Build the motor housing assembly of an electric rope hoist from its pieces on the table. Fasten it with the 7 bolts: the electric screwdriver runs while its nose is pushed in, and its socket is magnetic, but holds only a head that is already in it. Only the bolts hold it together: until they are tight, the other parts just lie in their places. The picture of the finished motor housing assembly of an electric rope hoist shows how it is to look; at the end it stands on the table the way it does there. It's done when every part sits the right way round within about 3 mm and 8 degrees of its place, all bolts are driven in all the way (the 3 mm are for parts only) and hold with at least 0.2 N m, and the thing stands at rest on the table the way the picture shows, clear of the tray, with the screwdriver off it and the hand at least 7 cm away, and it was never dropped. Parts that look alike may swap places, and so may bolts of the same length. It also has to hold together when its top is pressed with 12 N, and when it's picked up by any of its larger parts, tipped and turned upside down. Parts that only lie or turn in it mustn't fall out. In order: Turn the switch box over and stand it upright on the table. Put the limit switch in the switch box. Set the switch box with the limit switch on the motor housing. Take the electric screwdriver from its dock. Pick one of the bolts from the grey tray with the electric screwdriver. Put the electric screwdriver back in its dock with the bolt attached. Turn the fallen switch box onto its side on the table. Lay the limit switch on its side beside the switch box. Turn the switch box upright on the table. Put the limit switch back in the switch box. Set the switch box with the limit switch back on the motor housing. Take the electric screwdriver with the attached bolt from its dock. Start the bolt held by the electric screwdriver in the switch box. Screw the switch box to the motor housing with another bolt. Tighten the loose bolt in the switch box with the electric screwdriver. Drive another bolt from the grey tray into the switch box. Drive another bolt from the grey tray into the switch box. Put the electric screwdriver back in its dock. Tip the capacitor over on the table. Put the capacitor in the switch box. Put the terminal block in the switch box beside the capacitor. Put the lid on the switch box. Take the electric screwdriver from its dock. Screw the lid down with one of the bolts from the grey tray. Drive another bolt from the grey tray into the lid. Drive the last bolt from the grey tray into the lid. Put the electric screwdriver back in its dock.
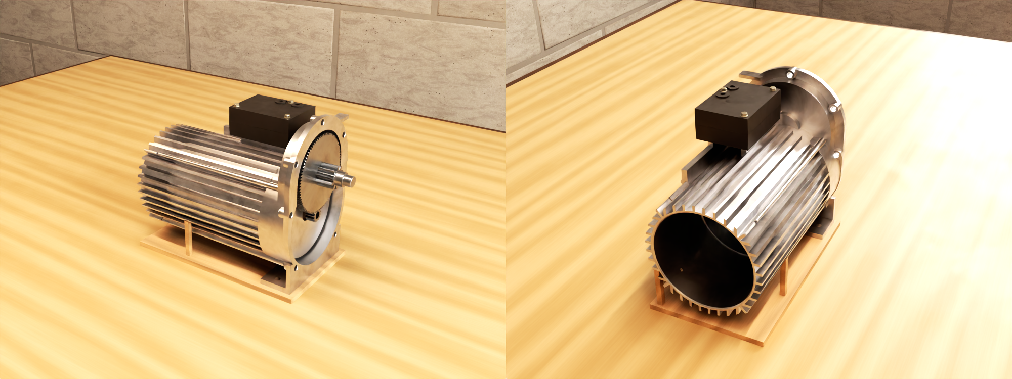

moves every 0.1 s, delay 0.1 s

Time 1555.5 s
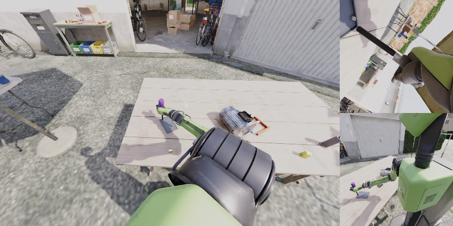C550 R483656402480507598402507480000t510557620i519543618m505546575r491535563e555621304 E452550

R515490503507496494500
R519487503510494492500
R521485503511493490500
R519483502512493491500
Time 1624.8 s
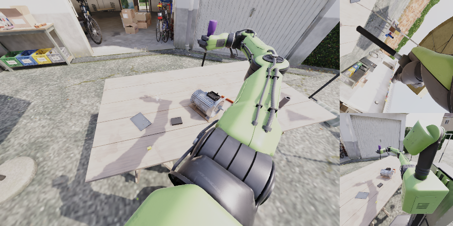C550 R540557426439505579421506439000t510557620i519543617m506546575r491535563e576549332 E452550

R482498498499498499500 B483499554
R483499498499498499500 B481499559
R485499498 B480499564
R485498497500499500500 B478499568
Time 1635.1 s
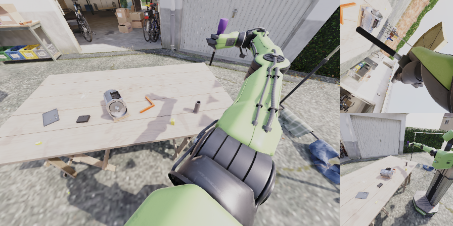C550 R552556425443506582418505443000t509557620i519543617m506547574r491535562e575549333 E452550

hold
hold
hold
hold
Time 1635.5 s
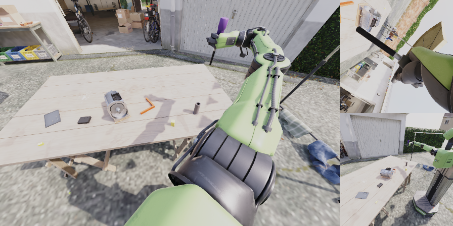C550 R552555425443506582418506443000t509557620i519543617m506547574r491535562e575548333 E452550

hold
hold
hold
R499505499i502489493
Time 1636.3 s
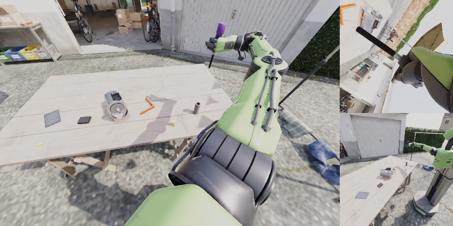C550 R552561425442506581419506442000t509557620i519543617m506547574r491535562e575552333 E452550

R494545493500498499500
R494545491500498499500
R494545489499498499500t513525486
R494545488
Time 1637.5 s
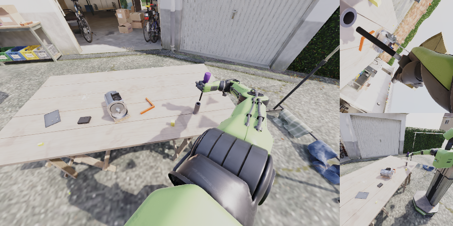C550 R546615412437506578423506437000t509557620i519543617m506547574r491535562e577580326 E452550

hold
hold
hold
R499496499
R499493499
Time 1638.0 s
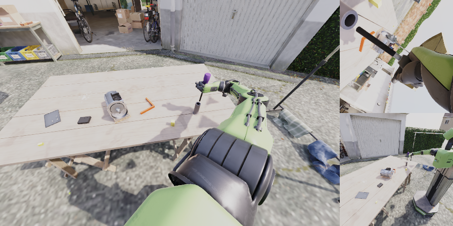C550 R546616411437506578423506437000t509557620i519543617m506547574r491535562e577580325 E452550

R500494499
hold
R500498500
hold
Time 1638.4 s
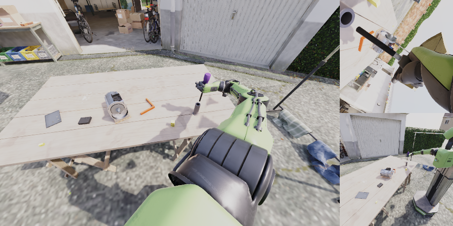C550 R546616411437506577423506437000t509557620i519543617m506547574r491535562e577580326 E452550

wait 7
Rt513525485
hold
Ri502491495
Rt513525486
hold
Ri502490494
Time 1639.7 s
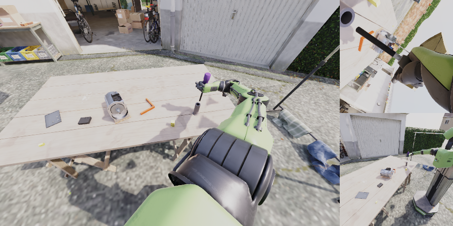C550 R546616411437506577423506437000t509557620i519543617m506547574r491535562e577580326 E452550

hold
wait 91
R499500499500500499500
R495503497
R492506496499499499500
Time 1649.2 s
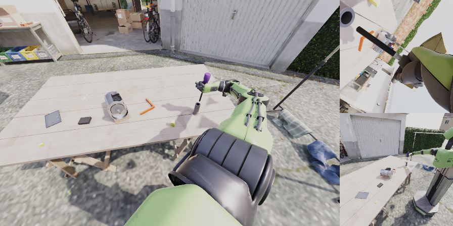C550 R545616411437506577423507437000t509557620i519543617m506547574r491535562e577580326 E452550

R495506497499500499500
R500505499
R501501500
hold
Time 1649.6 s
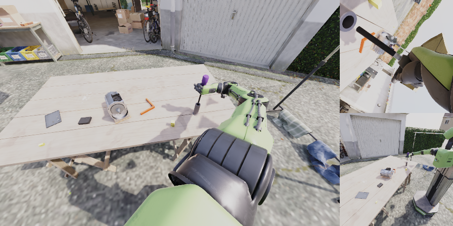C550 R544619410437507577423507437000t509557620i519543617m506547574r491535562e577581325 E452550

hold
hold
hold
hold
hold
hold
hold
hold
hold
hold
hold
hold
hold
hold
Rt514526485
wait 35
R500500499
R500503500500501500500
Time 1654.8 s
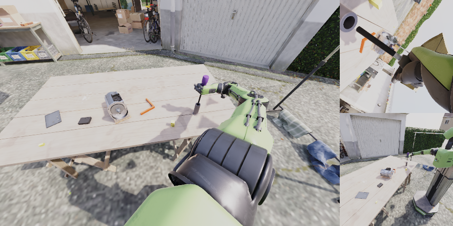C550 R544619410437507577423507437000t510557620i519543617m506547574r491535562e577581325 E452550

R500505500500502500500
R500503500
hold
hold
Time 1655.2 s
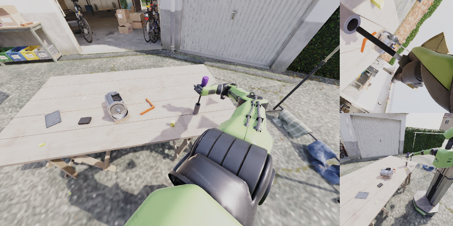C550 R544621410438506579422507438000t510557620i519543617m506547574r491535562e577582324 E452550

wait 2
R500501499
R500507499e500508500
R500515500e500516500
R500522501e500523500
R500526501e500526500
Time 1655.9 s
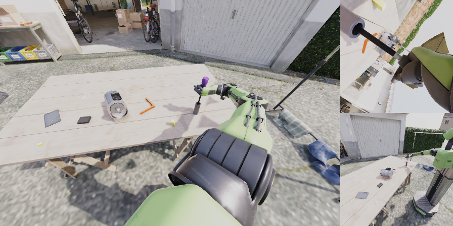C550 R544621410438506579422507438000t510557620i519543617m506547574r491535562e577582324 E452550

R500528500e500529500
R500528500e500530501
R500525501e500529502
R500520501e500524503
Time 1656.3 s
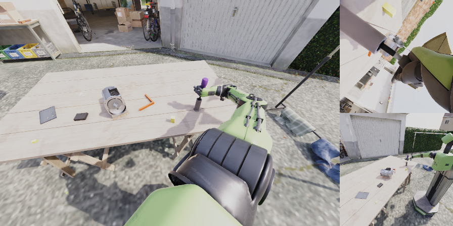C550 R544623410440506580421507439000t510557620i519543617m506547574r491535562e577584324 E452550

R500513501e500518503
hold
hold
hold
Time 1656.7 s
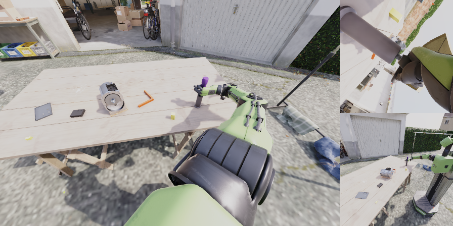C550 R544621410439506579422507438000t510557620i519543617m506547574r491535562e577582324 E452550

hold
hold
hold
R500500500
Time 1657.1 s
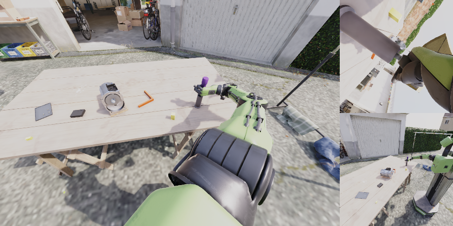C550 R544621410439506579422507438000t510557620i519543617m506547574r491535562e577582324 E452550

R500502501499501499500
R501503501499502499500
R501502501
hold
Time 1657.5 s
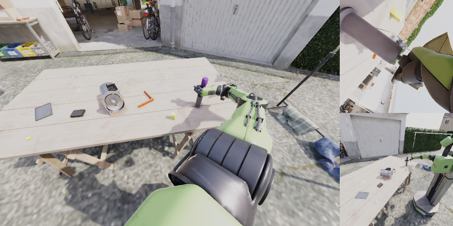C550 R544622411440507580420507440000t510557620i519543617m506547574r491535562e577583324 E452550

R499499500500500500500
hold
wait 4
R501500499
hold
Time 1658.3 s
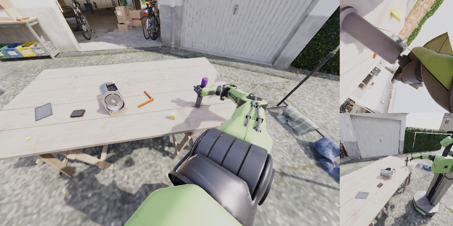C550 R544622411440507580420507440000t510557620i519543617m506547574r491535562e577583324 E452550

R500500499
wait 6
R500500500
R500501500
R500501500499500500500
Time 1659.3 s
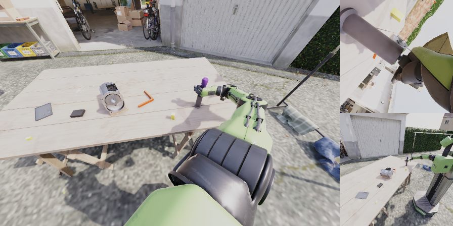C550 R544623411440507580420507440000t510557620i519543617m506547574r491535562e577583324 E452550

R500501500
R500501500
R500500500500501500500
hold
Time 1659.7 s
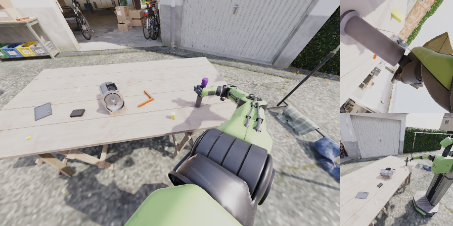C550 R544623411440507580420506440000t510557620i519543617m506547574r491535562e577583324 E452550

hold
hold
hold
hold
hold
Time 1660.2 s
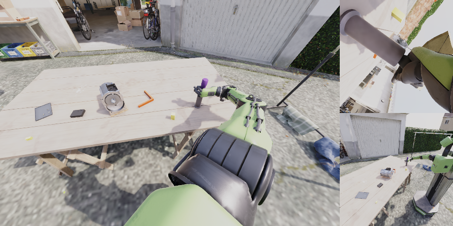C550 R544624411441506581420506441000t510557620i519543617m506547574r491535562e577584323 E452550

hold
R500499500
hold
R500500500
R500501500
R500501500
hold
R500499500
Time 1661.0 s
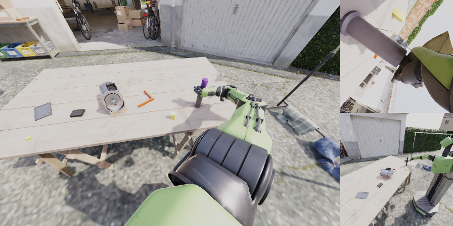C550 R545624411441506581420506441000t510557620i519543617m506547574r491535562e577584323 E452550

hold
hold
R500499500499500499500
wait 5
R499500499
R499501498
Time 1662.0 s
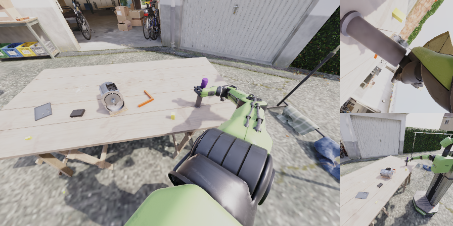C550 R545624411441507581420507441000t510557620i519543617m506547574r491535562e577584323 E452550

hold
R500500499
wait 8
R500500500
R500500500500501500500
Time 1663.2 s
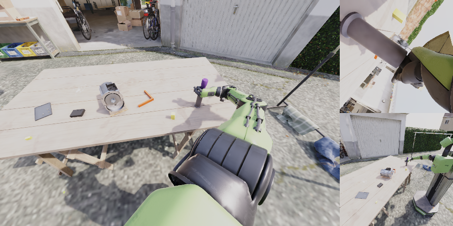C550 R544624411441507581420507441000t510557620i519543617m506547574r491535562e577584323 E452550

R500501500i502491495
R501501499
hold
hold
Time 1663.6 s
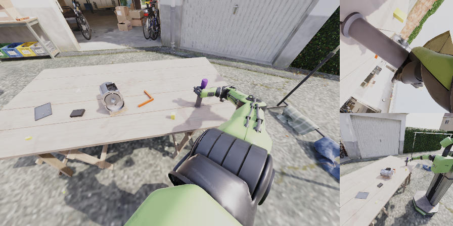C550 R544625411442507581419507442000t509557620i519543618m506547574r491535562e577585323 E452550

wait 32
R501500499500500500500t513522488i501493496r500501498
Rt508509496i499506503m500499505r500500501
Rt502477506i498534511m499505527r499500520
Rt500447507i500554508m498531547r497527553
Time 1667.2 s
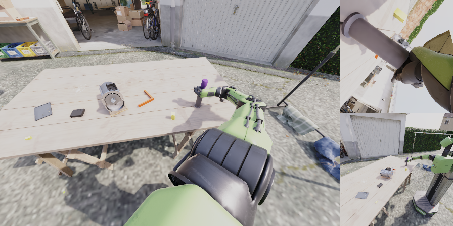C550 R545625411442507582419507442000t510558620i519544618m506547575r491534563e577585323 E452550

Rt502435504i500557505m498556547r494562555
R500500499t503456500i502536497m499555527r498562533
Rt505479497i502513497r500544505
Rt503489497m500510499
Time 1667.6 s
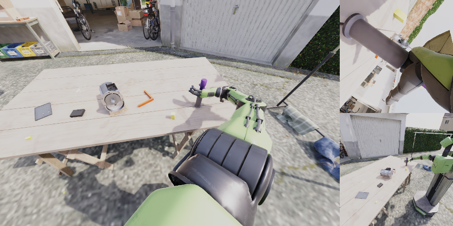C550 R545625411442507582419507442084t512499626i519600626m504596626r486587624e577585323 E452550

Rt501492498i501503499r500509498
Rm500502500r500504499
R502499496500498500500
R506499489500496500500
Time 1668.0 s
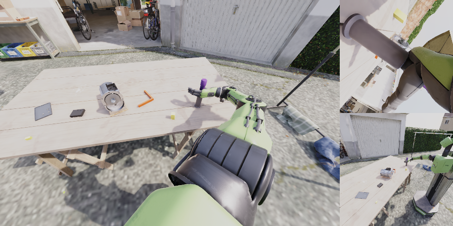C550 R545625411442507581419507442096t515488623i521604625m504606625r487606622e577585323 E452550

R508498486500494500500
R508498485500494500500
R509498486500495500500
R510498486500495500500
